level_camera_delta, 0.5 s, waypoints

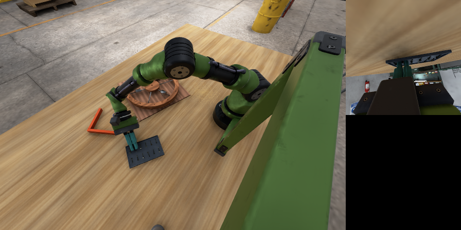R -165 512 178, 28 65 -70, 93 0 37, 6. Camera 534, 0 83 55, 100 0 0

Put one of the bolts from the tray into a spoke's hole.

R500485504501500500497
